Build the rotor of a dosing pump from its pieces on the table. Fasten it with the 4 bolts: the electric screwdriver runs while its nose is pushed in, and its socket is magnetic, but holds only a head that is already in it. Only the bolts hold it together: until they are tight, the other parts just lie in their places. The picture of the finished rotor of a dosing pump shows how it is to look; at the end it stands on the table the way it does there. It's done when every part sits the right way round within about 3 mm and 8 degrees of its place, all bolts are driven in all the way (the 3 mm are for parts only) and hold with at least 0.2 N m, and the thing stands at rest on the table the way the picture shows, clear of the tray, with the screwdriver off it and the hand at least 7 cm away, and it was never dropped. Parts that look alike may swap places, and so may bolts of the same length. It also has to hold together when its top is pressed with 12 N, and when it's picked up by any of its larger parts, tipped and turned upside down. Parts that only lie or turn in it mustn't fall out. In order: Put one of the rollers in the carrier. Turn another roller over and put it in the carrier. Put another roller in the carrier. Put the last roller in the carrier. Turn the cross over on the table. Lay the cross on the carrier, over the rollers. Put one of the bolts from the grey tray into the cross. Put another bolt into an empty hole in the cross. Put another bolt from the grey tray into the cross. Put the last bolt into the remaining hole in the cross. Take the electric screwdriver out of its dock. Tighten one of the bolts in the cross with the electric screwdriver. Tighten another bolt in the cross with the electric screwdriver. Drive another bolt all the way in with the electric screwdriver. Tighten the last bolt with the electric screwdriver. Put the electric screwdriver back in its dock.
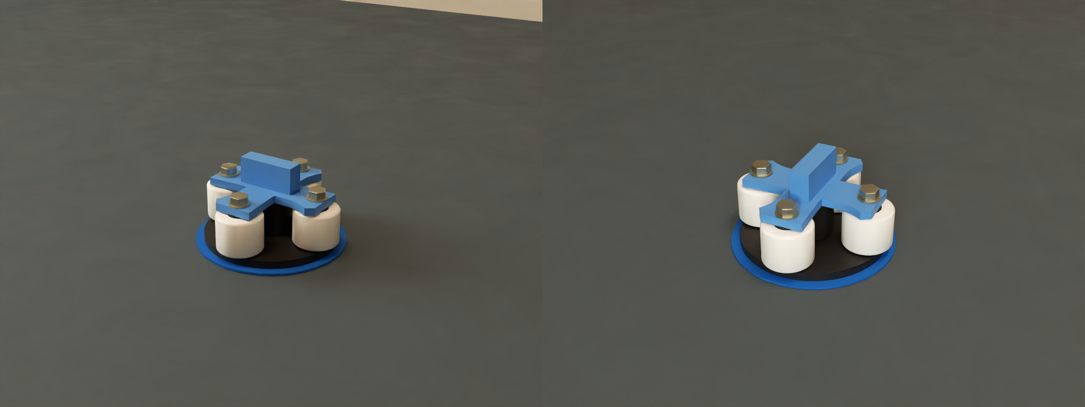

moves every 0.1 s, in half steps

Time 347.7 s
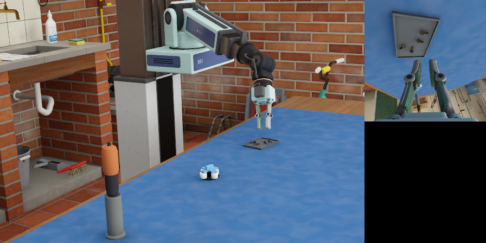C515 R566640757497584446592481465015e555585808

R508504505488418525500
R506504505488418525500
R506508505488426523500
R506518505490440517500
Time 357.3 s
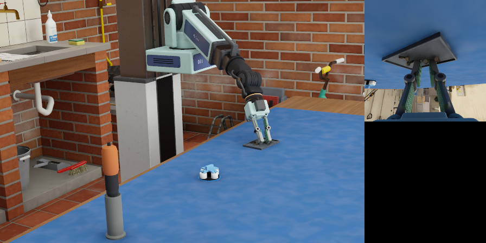C515 R566653758517580442596501528014e546597812

hold
hold
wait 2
R500482498
R499460494502502498500
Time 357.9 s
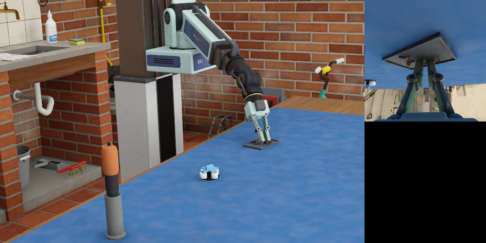C515 R566652758517580442596501528008e546597812

R488448483508508497500
R475452468517516493500
R455468442529524491500
R441484418539534487500
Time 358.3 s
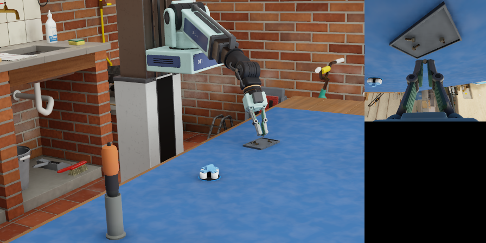C515 R563644754515584447598496521008e544589805

R428492403545540486500
R423496397550544484500
R421494394552544485500
R421496392552544485500
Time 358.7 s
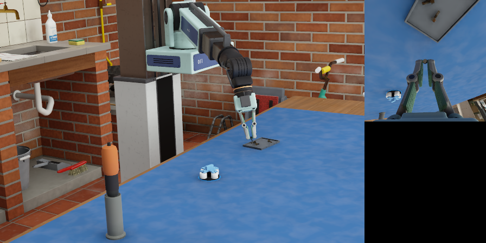C515 R550643736512594469599485494008e537584777

R419496392552544485500
R417498392552546483500
R417498394552546483500
R419498392552546483500
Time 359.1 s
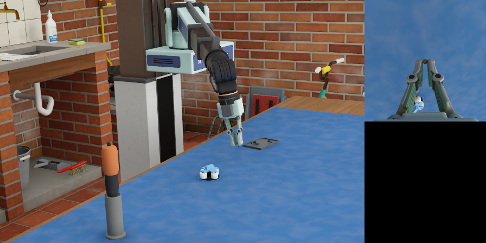C515 R537643718517598495591483463008e524582745

R421498392552544485500
R422498390552544485500
R422496388552544483500
R424496389552546483500
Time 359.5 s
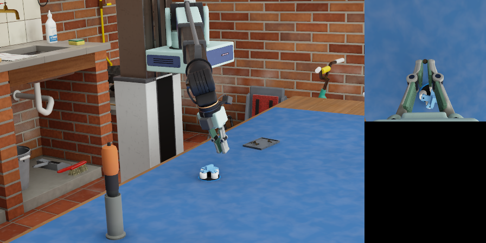C515 R524642699527594519577490437008e508585713

R422494390552544483500
R423494393552544485500
R430498405545538486500
R445506423537532487500
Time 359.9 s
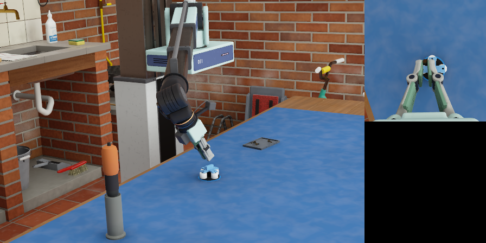C515 R512641681543583537558506419008e489590685

R464520451525522492500
R478534472514512495500
R489532489
hold
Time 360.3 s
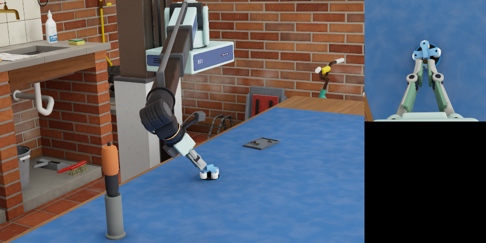C515 R507646674549576542550514415008e481598675

hold
hold
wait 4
R500500500500502500500
hold
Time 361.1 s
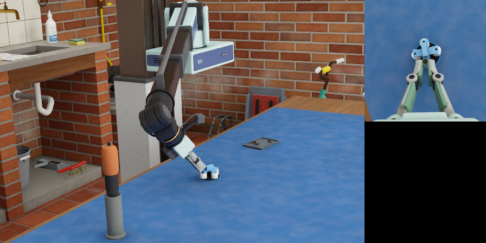C515 R507646674549576542550514415008e481598675

hold
hold
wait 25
R502504500
R504508500
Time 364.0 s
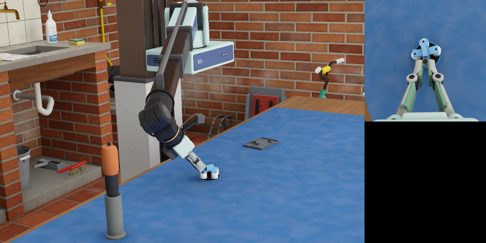C515 R507647674550576541550514414008e481598675

R504510500
R502508498
R500506498
R500506500
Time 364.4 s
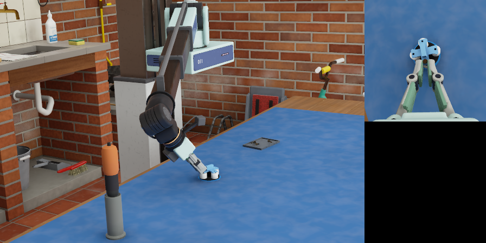C515 R507648674550576541550514414008e481600675

R500506500
hold
R500504500
R500504500
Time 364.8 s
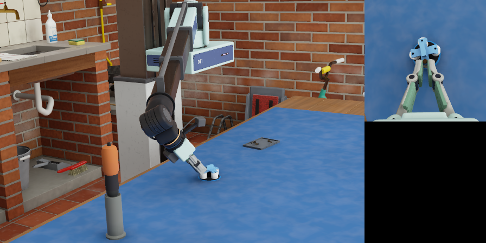C515 R507649674550576541550514414008e481600675

hold
hold
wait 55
R500500500500500500515
R498500502500500500505
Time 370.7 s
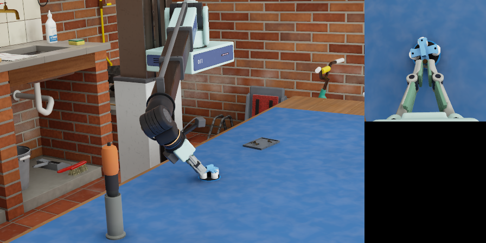C515 R507649674550576541550514414009e481601675

hold
hold
hold
R494486495
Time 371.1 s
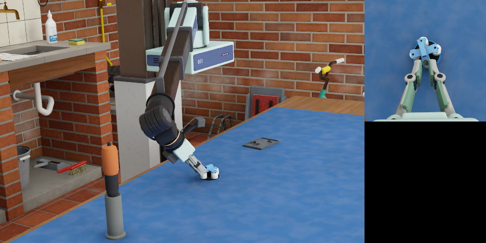C515 R507649674550576541550514414013e481601675

R487464489
R487450491498496500500
R494448501494494501500
R512462525484484501500
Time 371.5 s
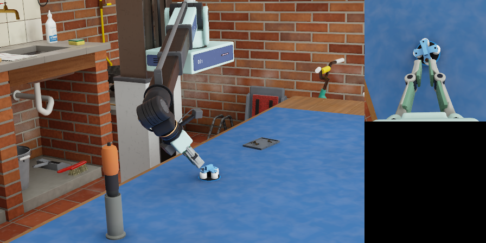C515 R505642673549577541551512415013e480595674

R532476549474476502505
R551492575462464503500
R568500593451456506500
R579504604443450505497
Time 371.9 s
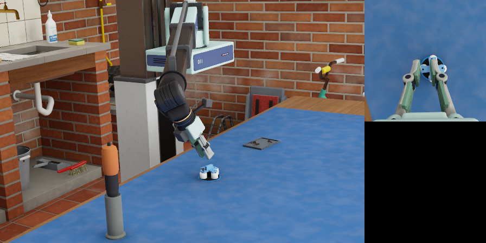C515 R514640686540586532568495427018e490588689

R585504606441446507500
R587504604439446507500
R587502606441446507500
R585502608441446505500
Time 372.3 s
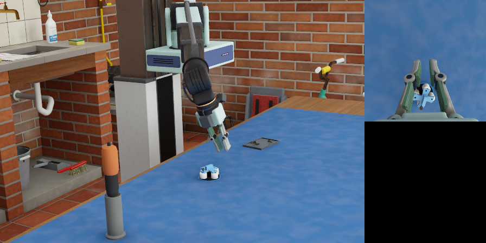C515 R528641704531595511587477457015e508583719

R583500608441446505500
R585500608441446505500
R585500608441446505500
R584502610441446505500
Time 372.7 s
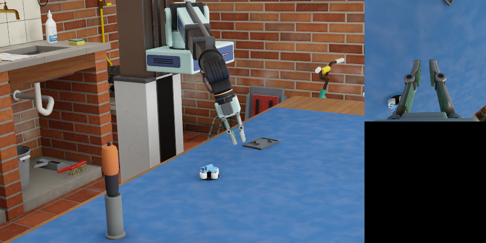C515 R542641723529595488595471496015e521582750

R585500608439446505500
R585500608439446505500
R585498608439446505500
R582498610441446505500
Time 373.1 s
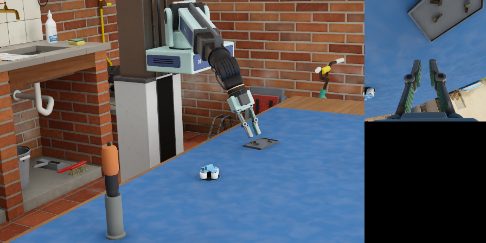C515 R556641741534587465591478536015e530584781

R580498610441446505500
R573498601447452505500
R562498588453458504500
R547508562466470503500
